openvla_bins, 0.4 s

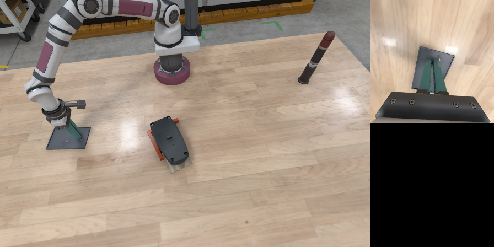R -414 42 806, 4 56 83, 19 81 -56, 6. Camera 697, -3 -56 -83

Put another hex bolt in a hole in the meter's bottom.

161 120 94 125 164 120 0
